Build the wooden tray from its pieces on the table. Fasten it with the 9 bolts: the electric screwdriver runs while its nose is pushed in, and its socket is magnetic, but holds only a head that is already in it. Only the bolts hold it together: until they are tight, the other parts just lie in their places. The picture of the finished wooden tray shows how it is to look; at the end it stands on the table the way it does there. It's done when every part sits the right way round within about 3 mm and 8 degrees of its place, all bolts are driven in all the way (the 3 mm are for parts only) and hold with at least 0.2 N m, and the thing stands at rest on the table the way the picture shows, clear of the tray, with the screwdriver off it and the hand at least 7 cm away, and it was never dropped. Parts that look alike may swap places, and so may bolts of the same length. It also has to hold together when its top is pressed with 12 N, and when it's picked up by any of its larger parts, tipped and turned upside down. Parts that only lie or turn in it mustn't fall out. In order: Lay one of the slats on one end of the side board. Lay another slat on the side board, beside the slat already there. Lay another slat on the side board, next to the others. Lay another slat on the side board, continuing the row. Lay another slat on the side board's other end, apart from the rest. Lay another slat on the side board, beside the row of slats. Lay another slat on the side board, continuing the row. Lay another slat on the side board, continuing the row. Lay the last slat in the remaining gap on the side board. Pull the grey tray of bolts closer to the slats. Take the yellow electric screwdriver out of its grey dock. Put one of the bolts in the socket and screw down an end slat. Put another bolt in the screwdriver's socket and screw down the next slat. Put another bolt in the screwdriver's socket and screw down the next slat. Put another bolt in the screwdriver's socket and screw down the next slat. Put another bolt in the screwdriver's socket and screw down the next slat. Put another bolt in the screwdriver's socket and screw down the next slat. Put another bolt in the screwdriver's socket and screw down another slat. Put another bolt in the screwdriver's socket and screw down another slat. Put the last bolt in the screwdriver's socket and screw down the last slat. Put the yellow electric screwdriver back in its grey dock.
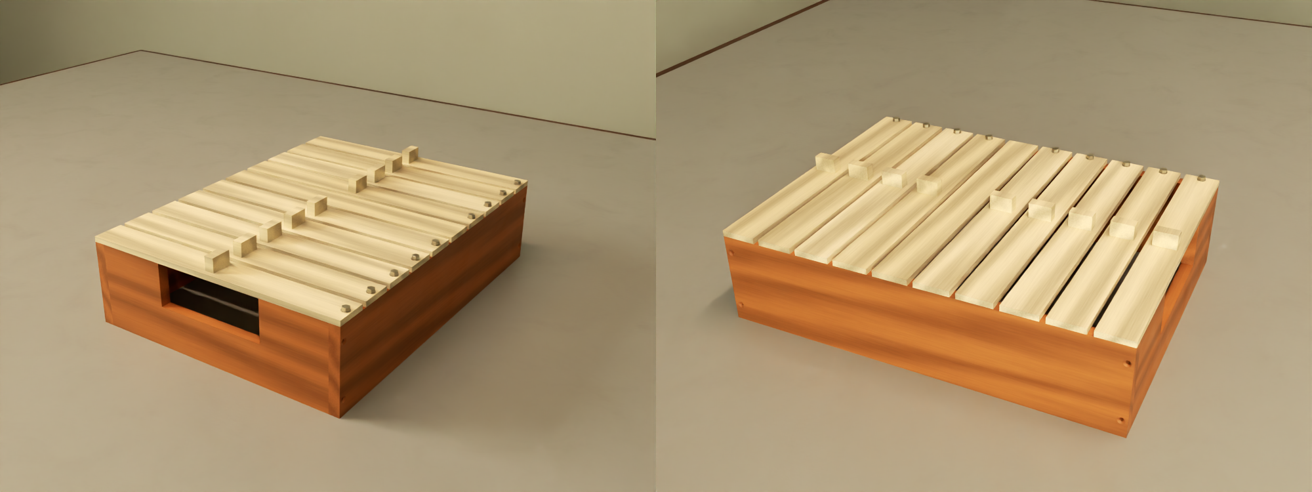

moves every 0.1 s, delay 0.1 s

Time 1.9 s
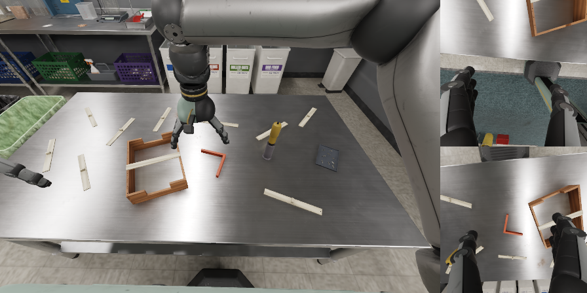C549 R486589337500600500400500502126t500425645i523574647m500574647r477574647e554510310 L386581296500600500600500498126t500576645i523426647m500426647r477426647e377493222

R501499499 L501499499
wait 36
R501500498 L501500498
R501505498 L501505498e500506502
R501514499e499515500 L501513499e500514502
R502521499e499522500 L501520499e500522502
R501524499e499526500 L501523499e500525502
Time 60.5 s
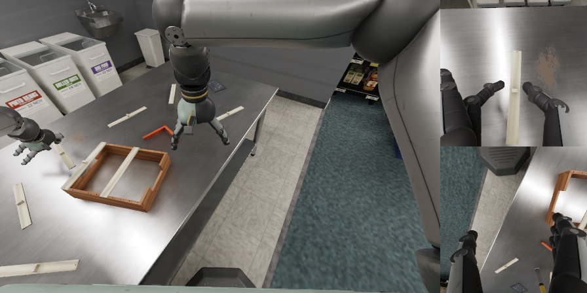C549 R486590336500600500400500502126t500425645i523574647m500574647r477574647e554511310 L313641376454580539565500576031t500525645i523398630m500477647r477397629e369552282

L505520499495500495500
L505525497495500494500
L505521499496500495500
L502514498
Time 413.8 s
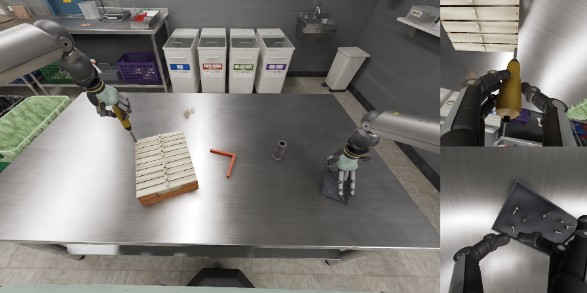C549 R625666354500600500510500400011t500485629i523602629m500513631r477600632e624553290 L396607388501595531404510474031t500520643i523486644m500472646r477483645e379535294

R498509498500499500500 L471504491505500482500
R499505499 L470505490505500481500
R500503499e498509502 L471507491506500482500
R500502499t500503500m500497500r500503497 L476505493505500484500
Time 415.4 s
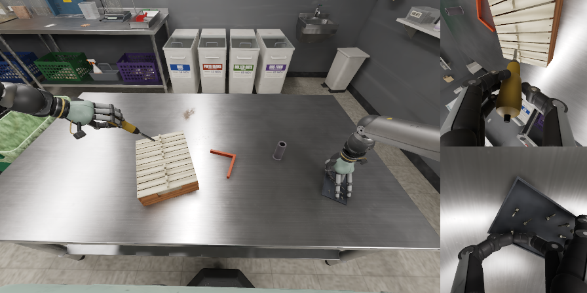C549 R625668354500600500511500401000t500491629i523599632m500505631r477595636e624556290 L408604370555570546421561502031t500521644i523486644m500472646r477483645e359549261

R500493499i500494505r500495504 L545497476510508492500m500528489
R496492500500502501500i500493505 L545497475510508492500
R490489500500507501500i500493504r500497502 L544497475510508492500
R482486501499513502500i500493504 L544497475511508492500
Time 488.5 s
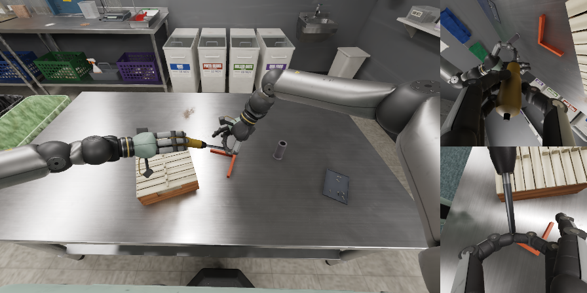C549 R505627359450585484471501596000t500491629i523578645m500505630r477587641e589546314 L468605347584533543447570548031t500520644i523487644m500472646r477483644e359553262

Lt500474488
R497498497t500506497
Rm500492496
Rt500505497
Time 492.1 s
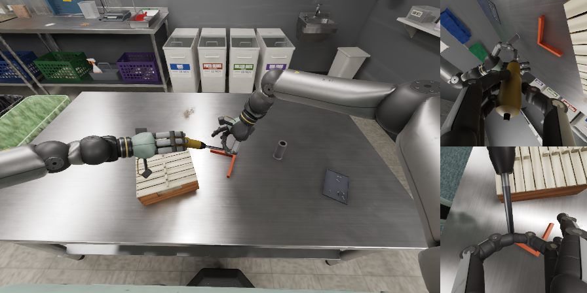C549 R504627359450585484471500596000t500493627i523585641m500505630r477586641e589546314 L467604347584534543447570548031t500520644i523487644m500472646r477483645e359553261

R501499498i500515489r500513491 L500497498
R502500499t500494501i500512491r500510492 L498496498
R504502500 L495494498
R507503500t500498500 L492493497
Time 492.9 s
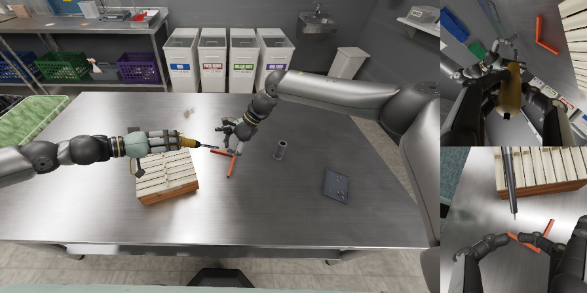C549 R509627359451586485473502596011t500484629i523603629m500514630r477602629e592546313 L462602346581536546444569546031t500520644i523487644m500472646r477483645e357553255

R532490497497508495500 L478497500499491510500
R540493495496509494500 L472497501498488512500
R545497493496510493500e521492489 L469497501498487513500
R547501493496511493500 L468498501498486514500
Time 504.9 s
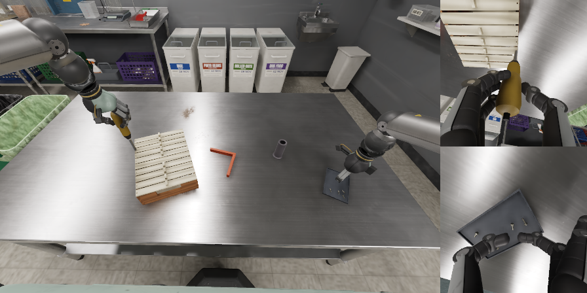C549 R632660348500600500584500555011t500484629i523603629m500514630r477602629e630553283 L404604374499597525403506474031t500520643i523486644m500472646r477484645e377526288

hold
hold
hold
hold
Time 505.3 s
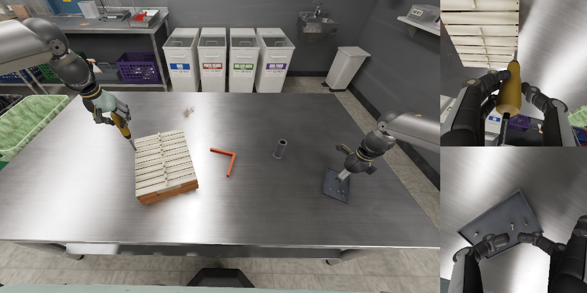C549 R632660348500600500584500555011t500484629i523603629m500514630r477602629e630553283 L404604374499597525403506474031t500520643i523487644m500472646r477484645e377527288

hold
L498504498
hold
L498504499
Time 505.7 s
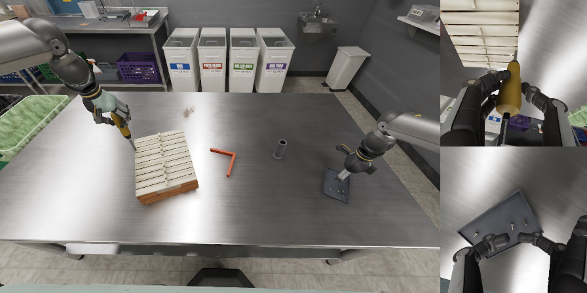C549 R632660348500600500584500555011t500484629i523603629m500514630r477602629e630553283 L404605374499597525403506474031t500520643i523487644m500472646r477484645e377527288

L499504499
hold
hold
hold
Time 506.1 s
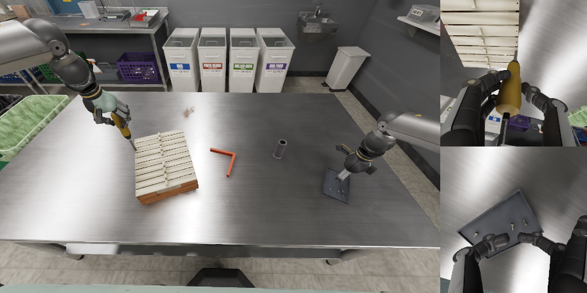C549 R632660348500600500584500555011t500484629i523603629m500514630r477602629e630553283 L404605374499597525404506474031t500520643i523487644m500472646r477484645e377527288

hold
L499504499
hold
hold
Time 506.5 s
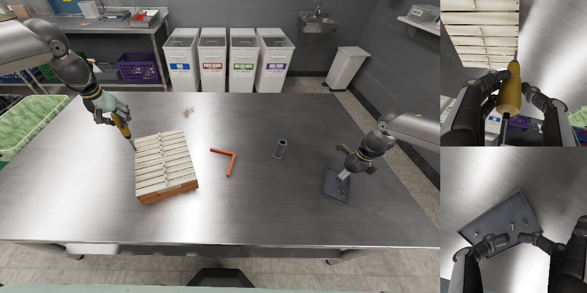C549 R632660348500600500584500555011t500484629i523603629m500514630r477602629e630553283 L404605374499597525403506474031t500520643i523487644m500472646r477484645e377527289

L498504499
hold
hold
hold
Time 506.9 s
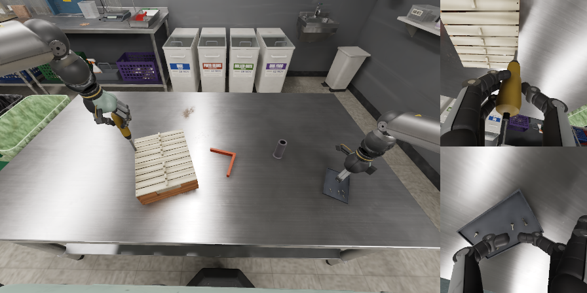C549 R632660348500600500584500555011t500484629i523603629m500514630r477602629e630553283 L404605375499597525403506474031t500520643i523487644m500472646r477484645e377527289

L499504498
hold
L498504499
L498504499
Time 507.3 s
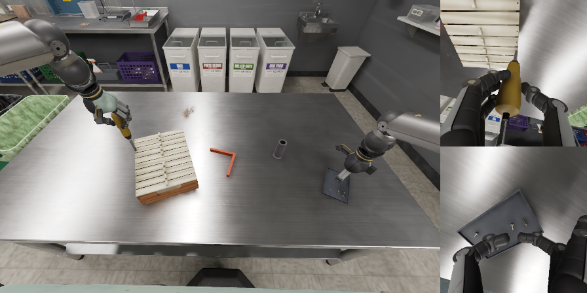C549 R632660348500600500584500555011t500484629i523603629m500514630r477602629e630553283 L404605374499597525404506474031t500520643i523486644m500472646r477484645e377527288

hold
hold
hold
L498504498
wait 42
Li500504499
hold
hold
hold
hold
hold
hold
hold
hold
hold
hold
hold
hold
hold
hold
Lt500475489
hold
hold
hold
hold
hold
hold
hold
hold
hold
hold
R499500499
R499505499500498500500 L498500498
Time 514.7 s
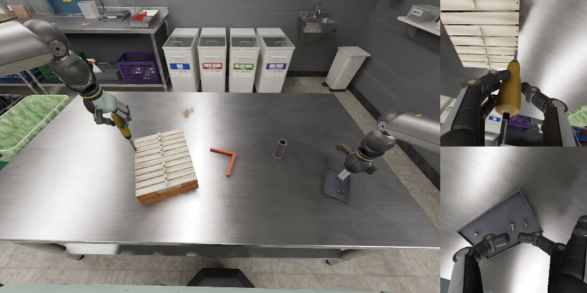C549 R632661348500600500584500555011t500484629i523603629m500514630r477602629e630553283 L404605374499597526403506475031t500520643i523486644m500472646r477484645e377527288

R499510499500496500500 L496498498500500499500
R499512499501496500500 L487499496502500493500
R499511499501497500500 L478501493504500487500
R499506498 L472504491505500483500r500511495
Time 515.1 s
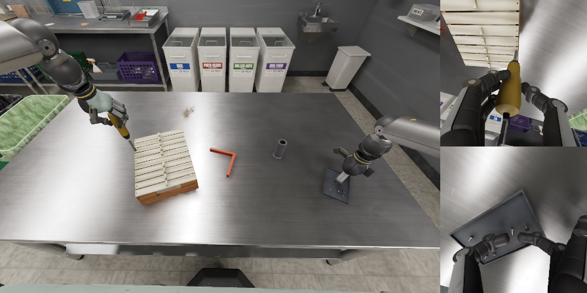C549 R631666347499600500581500559011t500484629i523603629m500514630r477602629e630555283 L399604373509596528405516475031t500520643i523486644m500472646r477484645e371530282

R499502499t500502500m500498500e497507503 L470505492505500482500i500504498
Rt500505500m500495500 L470507493505500482500
L473506494505500483500
Rt500504500m500495500 L480500494504500487500r500510496
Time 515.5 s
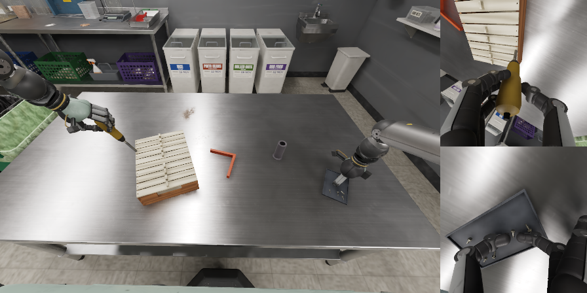C549 R632668348500600500581500559005t500488628i523603629m500510630r477602629e630559283 L388609370533588533412542477031t500520644i523486644m500472646r477484645e363539271

Rt500503500m500495500 L489493496503500492500
R500500499t500503500m500495500 L500492496503501496500
R501500499500500500500t500504500 L510495494503502497500
R501497499t500504500 L521496491504504496500
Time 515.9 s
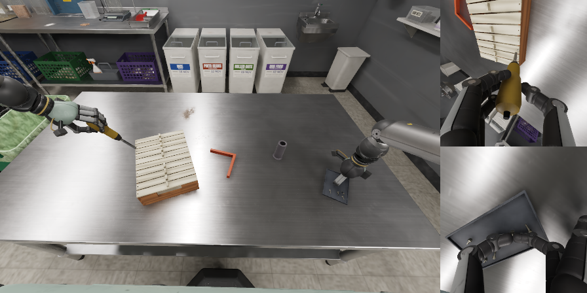C549 R632668348500600500581500559000t500491629i523603629m500506630r477602629e630558283 L387607369541584536416550480031t500520644i523487644m500472646r477484644e361541267

Rt500500499m500498499 L530495488505506495500i500503499
R500500499t500501498i500497502m500494496r500496503 L537493484507508493500
R500500498t500502497i500494505m500493495r500494505 L542492481509509492500r500508497
R500496498t500504497i500492506m500492495r500494505 L544493480510509492500
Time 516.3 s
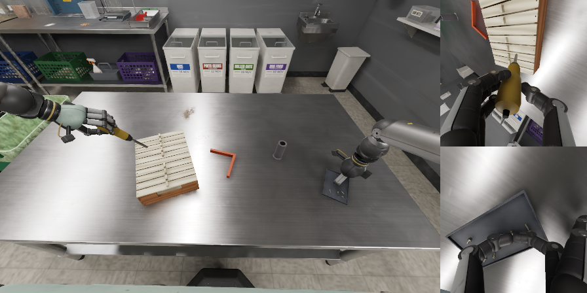C549 R632668348500600500581500559000t500491629i523598633m500505630r477599632e630558283 L403605363552576539419559494031t500520644i523487644m500472646r477485644e358545258

R501493499t500505497i500494504m500492495r500494505 L545493482510509492500
R500492499i500496503m500491495r500494505 L545494483510509492500
R497492498500499500500i500499501r500493505 L544495485510509492500m500529489
R491490495500497501500r500493504 L544495485510508492500
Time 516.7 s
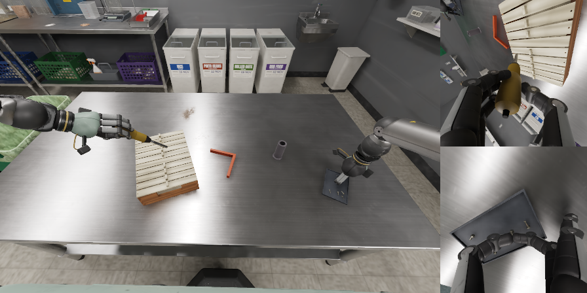C549 R631665347500600500580500560000t500491628i523589640m500505630r477592637e631557282 L422603356565564542426566514031t500520644i523487644m500472646r477485644e356549251

R484487491499496502500i500500499r500493504 L544494484510507492500r500507497
R474486487499493503500r500493504 L546494483511508492500
R466487485499490505500i500499500r500493504 L546494483511508492500
R460488485499489506500i500494503r500493504 L543494484511507493500
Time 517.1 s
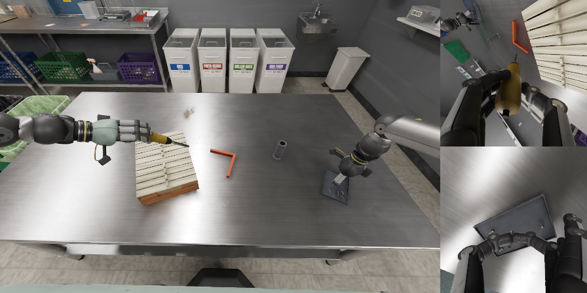C549 R621660343495600499574504568000t500491629i523588640m500504630r477584642e634555278 L442601350576550543436570532031t500520644i523487644m500472646r477485644e356551250

R457487486499488506500i500493504 L542494485511506493500
R455487488499487506500i500493504r500497501e499494502 L537496488510505493500
R455487490499488506500i500494503 L530499492507503495500
R454487493500488506500r500499500 L522502496504502497500
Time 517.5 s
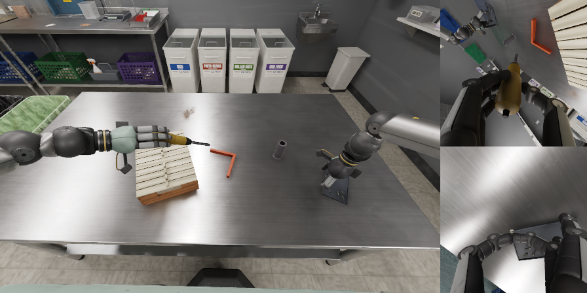C549 R602654338488599496560510580000t500491629i523581644m500504630r477578645e634552277 L458599346582537543445570545031t500520644i523487644m500472646r477485644e356552253

R453487494500488506500r500499500 L516504498503501498500e504498515
R454487496500488506500 L510504500
R455487498501488507500i500499500 L506502499
R454487498501488507500 L502501499
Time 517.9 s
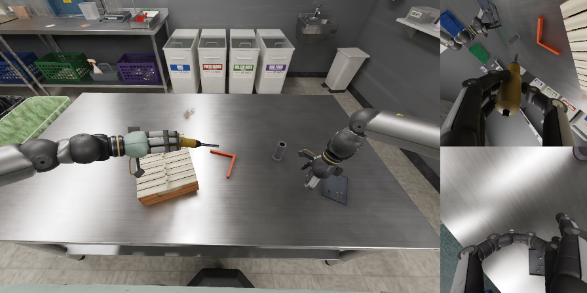C549 R581651336480598494543514589000t500491629i523578645m500504630r477577645e631552282 L463602345583535543446570548031t500520644i523487644m500472646r477485644e357553257

R453486499501488507500
R452486501501487507500
R451487503502487507500e483496521
R453487506502488507500
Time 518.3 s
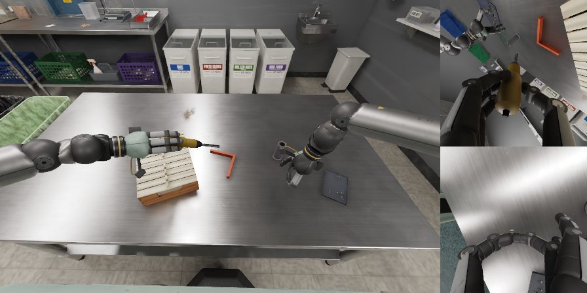C549 R560645337472595491524516596000t500491629i523578645m500504630r477577645e626551289 L463602346583535543446570547031t500520644i523487644m500472646r477485644e357553257

R454486508502488507500
R455485508502488507500
R456486509503489507500e478497520 Lt500474488
R458486511503489507500 Le501498503
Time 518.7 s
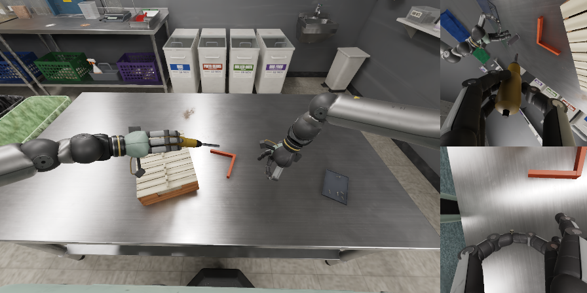C549 R541638341464593489505514599000t500491629i523578645m500504630r477577645e617549298 L463601346583535543446570547031t500520644i523487644m500472646r477485644e357553256

R458486513503489507500e475498520
R458487517504489508500 Le501496504
R459489517504489507500
R459484521505490507500
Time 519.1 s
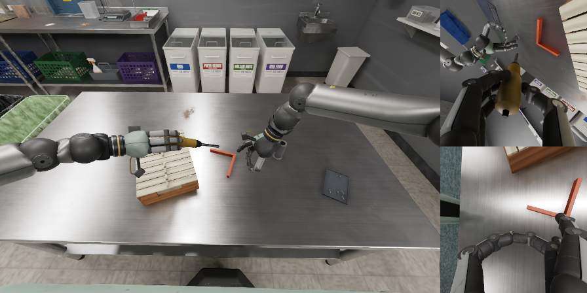C549 R522633348457589486487509599000t500491629i523578645m500504630r477577645e605548306 L463602346583535543446570548031t500520644i523487644m500472646r477485644e358553257

R462488520504490507500m500492495 Lr500506498
R466488520504491507500t500503499i500504499m500496497r500504499
R472490517503493506500i500507497r500507497
R482494512502495504500i500508496r500508496
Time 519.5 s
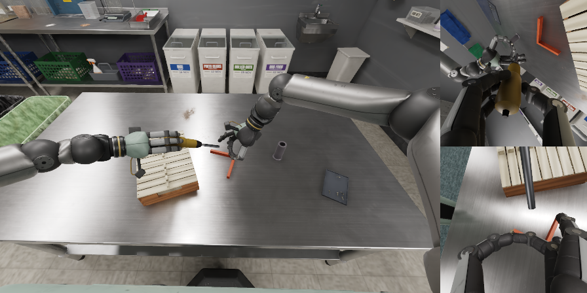C549 R507629356450585484473502596000t500491629i523581644m500505630r477581644e593548313 L463602345583535543446570547031t500520643i523487644m500472646r477485644e358553256

R490496507502497502500i500507496m500495497r500507496
R496498503t500503498i500504497m500494496
Ri500501499m500493496r500501500
Rt500504497i500498501m500493495r500498501
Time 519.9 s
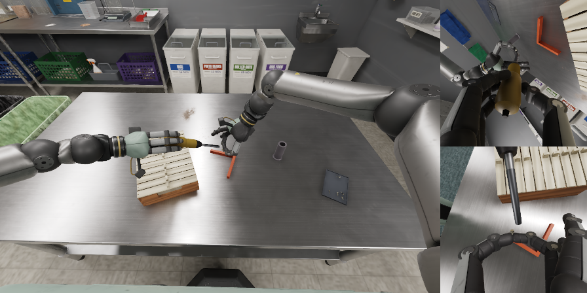C549 R504628359450585484471500596000t500491629i523587640m500505631r477588640e590548314 L463602345583535543446570547031t500520643i523487644m500472646r477485644e358553256

Ri500496502m500492494r500495502
Rt500505497i500495503m500491494r500496502
Ri500494503r500495503
Rr500496502
